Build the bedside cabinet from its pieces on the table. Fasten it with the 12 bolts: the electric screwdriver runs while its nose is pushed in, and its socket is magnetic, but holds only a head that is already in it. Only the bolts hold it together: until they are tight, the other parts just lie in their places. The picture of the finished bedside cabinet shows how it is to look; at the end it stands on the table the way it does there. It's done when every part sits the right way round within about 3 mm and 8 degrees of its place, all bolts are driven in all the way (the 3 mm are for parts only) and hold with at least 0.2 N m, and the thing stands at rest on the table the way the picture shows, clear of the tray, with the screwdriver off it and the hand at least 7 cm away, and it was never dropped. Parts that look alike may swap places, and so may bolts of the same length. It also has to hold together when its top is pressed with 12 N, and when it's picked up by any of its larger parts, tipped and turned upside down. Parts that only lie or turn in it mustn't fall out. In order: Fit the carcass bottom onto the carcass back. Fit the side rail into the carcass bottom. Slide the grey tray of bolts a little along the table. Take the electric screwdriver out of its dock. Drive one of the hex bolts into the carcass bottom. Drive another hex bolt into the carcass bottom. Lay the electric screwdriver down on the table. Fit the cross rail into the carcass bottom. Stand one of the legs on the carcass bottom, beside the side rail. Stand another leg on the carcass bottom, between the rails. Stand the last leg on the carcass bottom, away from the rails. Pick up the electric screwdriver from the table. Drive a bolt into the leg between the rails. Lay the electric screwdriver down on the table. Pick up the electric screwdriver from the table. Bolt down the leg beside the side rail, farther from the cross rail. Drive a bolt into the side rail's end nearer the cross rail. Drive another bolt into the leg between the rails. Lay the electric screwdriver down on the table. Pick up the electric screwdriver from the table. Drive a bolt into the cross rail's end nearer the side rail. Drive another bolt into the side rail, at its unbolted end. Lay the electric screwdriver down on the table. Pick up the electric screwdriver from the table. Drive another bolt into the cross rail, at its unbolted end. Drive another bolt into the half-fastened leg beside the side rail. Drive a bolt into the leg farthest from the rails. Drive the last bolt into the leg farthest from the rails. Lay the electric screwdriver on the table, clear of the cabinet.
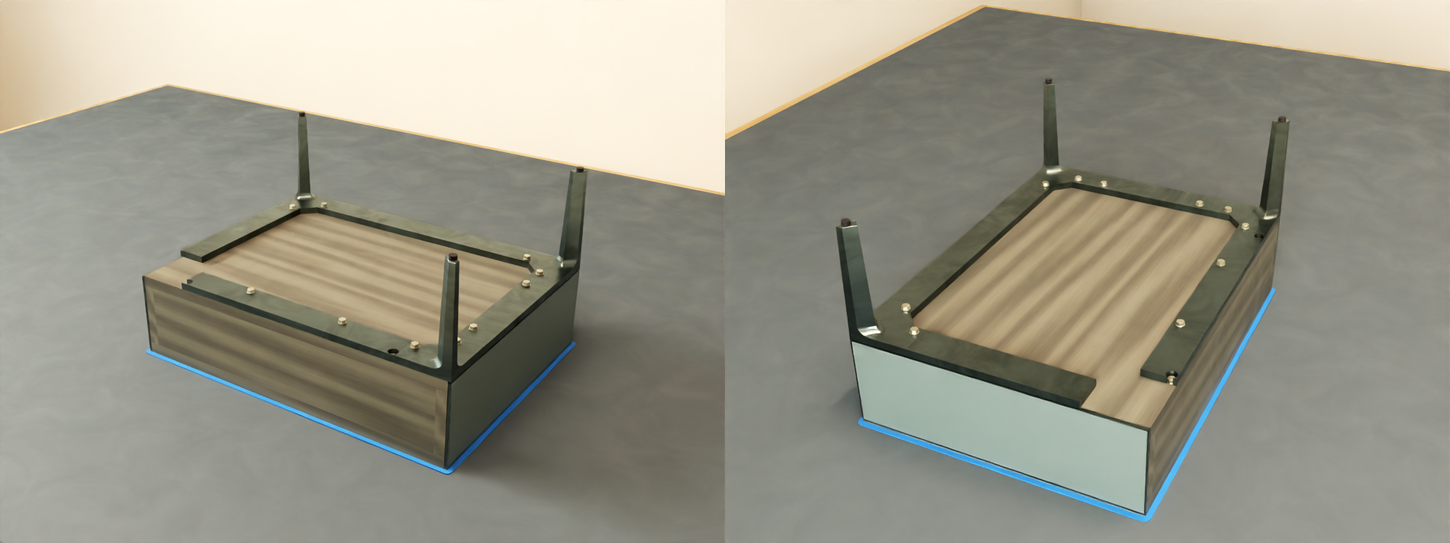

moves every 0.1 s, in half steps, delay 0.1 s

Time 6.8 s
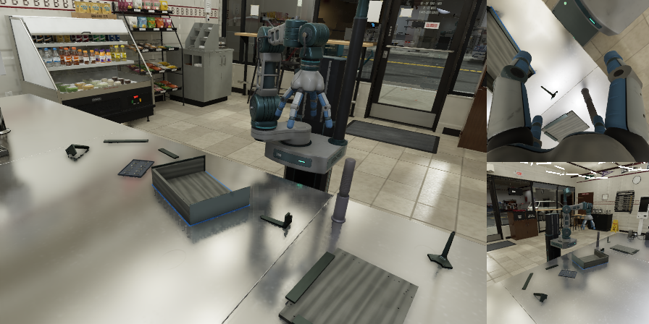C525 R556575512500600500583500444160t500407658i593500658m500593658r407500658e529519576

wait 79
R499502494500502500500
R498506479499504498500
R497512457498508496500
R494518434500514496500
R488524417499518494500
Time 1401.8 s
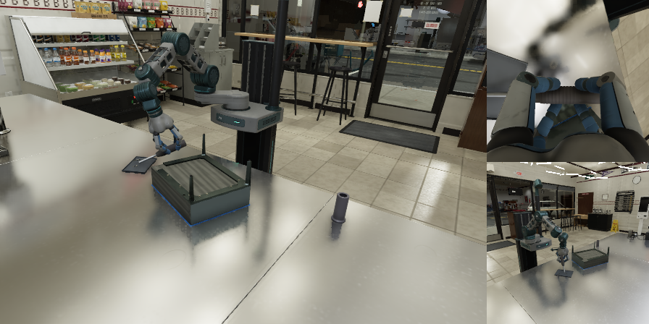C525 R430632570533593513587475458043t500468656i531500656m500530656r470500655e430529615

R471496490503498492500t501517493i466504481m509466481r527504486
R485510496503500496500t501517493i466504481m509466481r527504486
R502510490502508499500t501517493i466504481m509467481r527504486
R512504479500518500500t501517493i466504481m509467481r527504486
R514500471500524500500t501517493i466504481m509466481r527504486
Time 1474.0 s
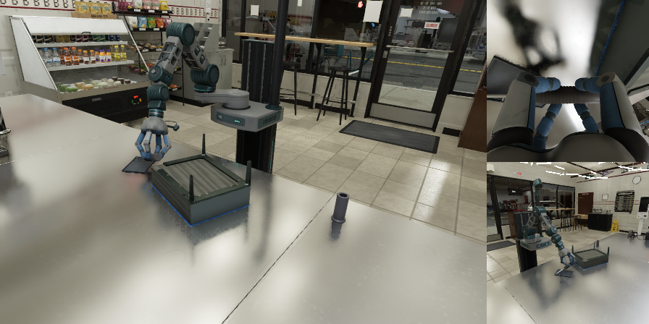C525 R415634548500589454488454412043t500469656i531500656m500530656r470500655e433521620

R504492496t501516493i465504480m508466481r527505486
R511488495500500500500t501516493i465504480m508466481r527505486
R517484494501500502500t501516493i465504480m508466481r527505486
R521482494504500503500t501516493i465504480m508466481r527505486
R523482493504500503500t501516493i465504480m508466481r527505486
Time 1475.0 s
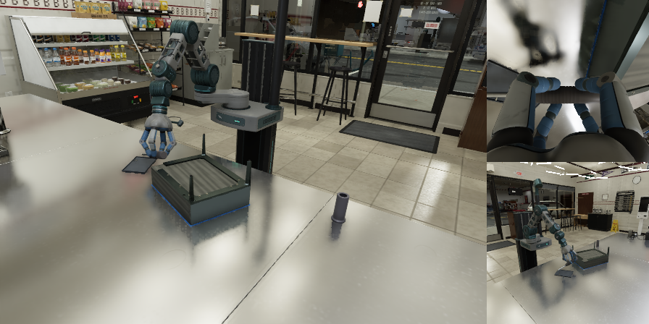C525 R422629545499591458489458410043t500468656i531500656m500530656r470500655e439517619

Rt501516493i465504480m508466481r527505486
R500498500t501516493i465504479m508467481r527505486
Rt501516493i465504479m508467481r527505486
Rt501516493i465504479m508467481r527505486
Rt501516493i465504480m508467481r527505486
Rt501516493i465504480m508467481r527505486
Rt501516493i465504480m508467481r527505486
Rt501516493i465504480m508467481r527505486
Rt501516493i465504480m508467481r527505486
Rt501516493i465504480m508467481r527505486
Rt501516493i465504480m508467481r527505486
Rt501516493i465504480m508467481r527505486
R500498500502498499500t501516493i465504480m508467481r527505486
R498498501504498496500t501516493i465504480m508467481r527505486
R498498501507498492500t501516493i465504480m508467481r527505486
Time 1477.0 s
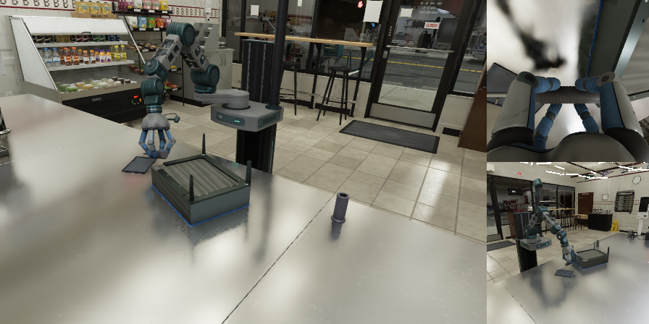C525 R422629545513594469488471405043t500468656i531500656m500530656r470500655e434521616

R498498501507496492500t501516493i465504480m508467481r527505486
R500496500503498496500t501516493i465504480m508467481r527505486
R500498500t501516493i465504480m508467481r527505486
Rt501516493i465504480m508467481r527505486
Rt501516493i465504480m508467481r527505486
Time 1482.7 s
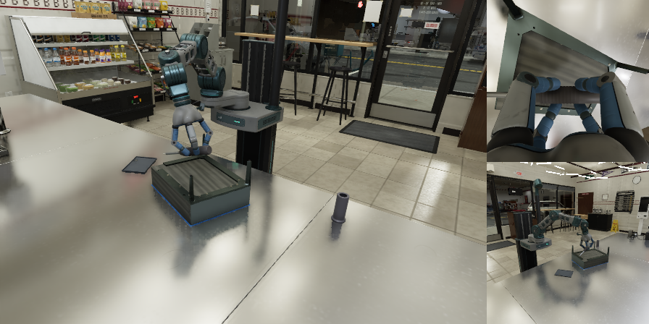C525 R466609510528595483522477405043t500468656i531500656m500530656r470500655e454529589

R540496496500494500500t501516493i465505480m508467482r527505486 B483500527
R550496493501492502500t501516493i465505480m508467481r528505485 B478499536
R553496494501492502500t501516494i465505480m508467482r528505486 B473499543
R549496496500492500500t501516494i465505480m508467482r528505486 B468498549
R540496500498494501500t501516493i465505480m508467482r527505486 B463498556
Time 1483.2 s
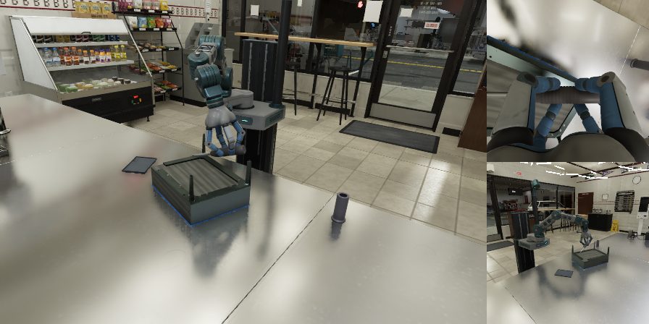C525 R500609514530595489538477410043t500469656i531500656m500530656r470500655e474530590

R539496503498494501500t501516493i465505480m508467482r527505486 B459498562
R536498505500494500500t501516493i465505480m508467482r527505486 B455497567
R534498505500494500500t501516493i465505480m508467481r528505485 B453497573
R533496508t501516493i465505480m508467481r528505485 B451496575
R521496507500498500500t501516493i465505480m508467481r527505485 B449496577
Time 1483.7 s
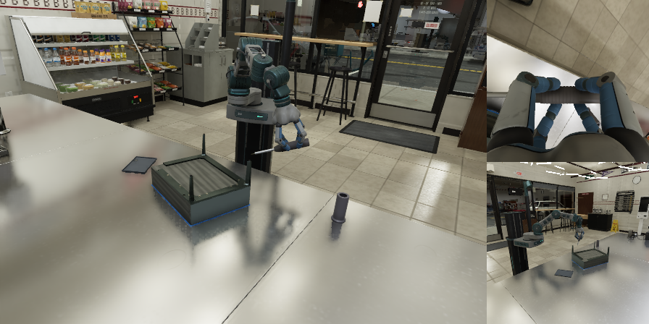C525 R562609541533595498563477426042t500469656i530500656m500530656r470500655e514530605

R515496508500496500500t501516493i465505480m508467482r527505486 B448496578
R506498504t501516493i465505480m508467482r527505486 B448496578
R504498503t501516493i465505480m508467482r527505486 B448496578
Rt501516494i465505480m508467482r527505486 B449496576
R495496498t501516494i466505480m508467482r527505486 B451496574
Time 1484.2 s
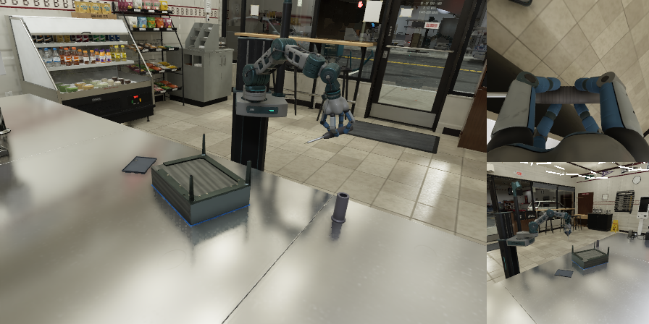C525 R622609599531595510585477453042t500469655i530500656m500530656r470500655e557531645

R489498492500502500500t501516493i466505480m508467482r527505486 B454497570
R482498487500504500500t501516493i466505480m508467482r527505486 B457497564
R477498480500504500500t501516493i466505480m508467482r527505486 B460497559
R477496480500504500500t501516493i466505480m508467482r527505486 B464498553
R477498476500506500500t501516493i466505480m508467482r527505486 B469498545
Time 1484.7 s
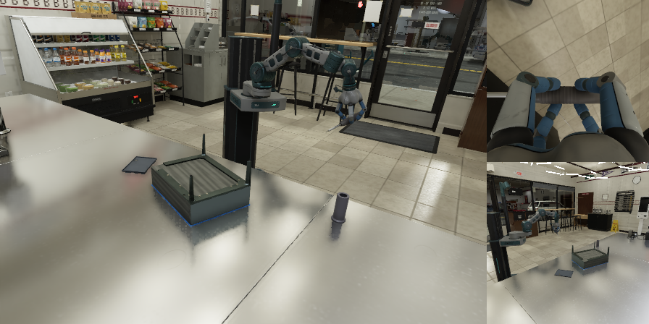C525 R646608646528595516593477472042t500469655i530500655m500530656r470500655e571530673

R471498468500506500500t501516494i466505481m508467482r527505486 B475499538
R471498468500506500500t501516494i466505481m508467482r527505486 B480499531
R471498463500508500500t501516493i466505480m508467482r527505486 B486499523
R471498465500508500500t501516493i466505480m508467482r527505486 B491499515
R470498461500508500500t501516493i466505480m508467482r527505486
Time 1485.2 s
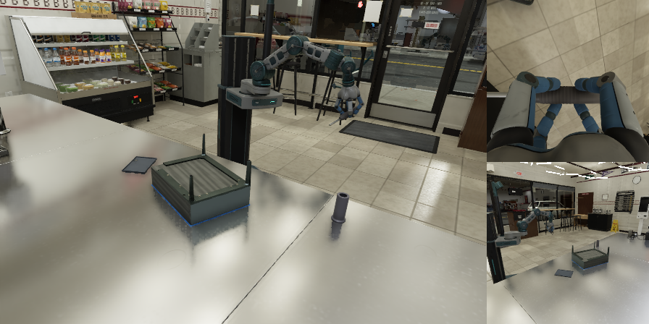C525 R649608669527595518595477479042t500469656i530500655m500530656r470500655e572529691

R468498462500506500500t501516494i466505481m508467482r527505486 B500499499
R471498465500506500500t501516494i466505481m508467482r527505486 B501499493
R478500473501506502500t501516493i466505480m508467482r527505486 B500499488
R478498478500506500500t501516493i466505480m508467482r527505486 B500499483
R478498478500506500500t501516493i466505480m508467482r527505486 B500499477
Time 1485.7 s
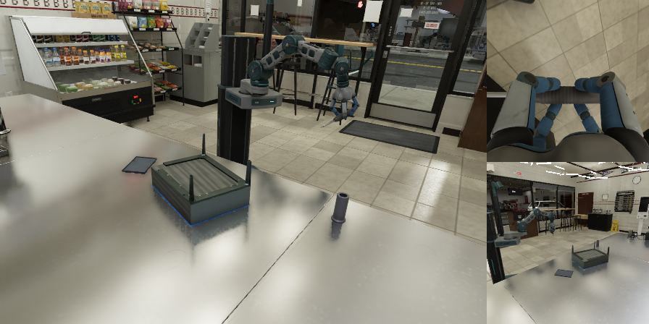C525 R638609657528595516593477471042t500469656i530500655m500530656r470500655e564528686

R474496475500506500500t501516494i466505481m508467482r527505486 B500499471
R475496477t501516494i466505481m508467482r527505486 B500499466
R477498480500504500500t501516493i466505480m508467482r527505486 B500499461
R478498482500504500500t501516493i466505480m508467482r527505486 B500499457
R479498484500504500500t501516493i466505480m508467482r527505486 B500499452
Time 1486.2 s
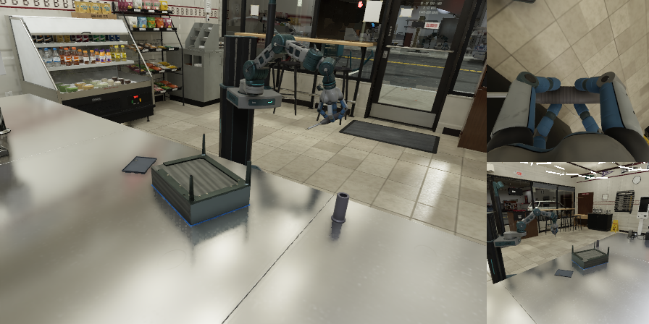C525 R615609637531595511586477455042t500469656i530500655m500530656r470500655e547528678

R478496487500504500500t501516494i466505481m508467482r527505486 B500499448
R478498487500506500500t501516494i466505481m508467482r527505486 B500499444
R479498488t501516493i466505480m508467482r527505486 B499499440
R479498490498504501500t501516493i466505480m508467482r527505486 B499499437
R479496493t501516493i466505480m508467482r527505486 B500499433
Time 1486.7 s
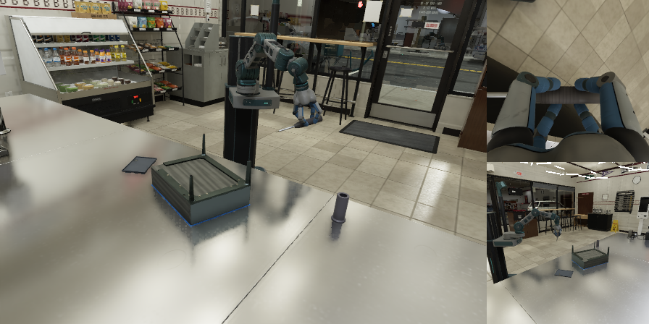C525 R577609615533594503573477435042t500469656i530500655m500530656r470500655e521527672

R479496493500504500500t501516494i466505481m508467482r527505486 B500499430
R479498493t501516494i466505481m508467482r527505486 B499499427
R483498497500504500500t501516494i466505481m508467482r527505486 B499499424
R484498499t501516493i466505480m508467482r527505486 B499499421
R484498499501502502500t501516493i466505480m508467482r527505486 B499499420
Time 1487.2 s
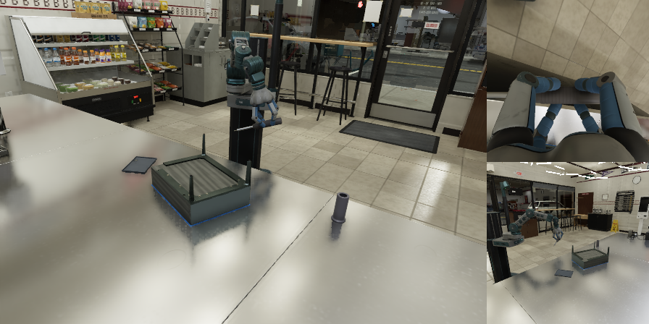C525 R530608603532594493552477418042t500469656i530500655m500530656r470500655e495527673

R487498500501502502500t501516493i466505480m508467482r527505486 B499499418
R489496501t501516494i466505481m508467482r527505486 B499499417
R490498503t501516494i466505481m508467482r527505486 B499499416
R493498504500502500500t501516494i466505481m508467482r527505486 B499499415
R495498503t501516493i466505481m508467482r527505486 B499499414
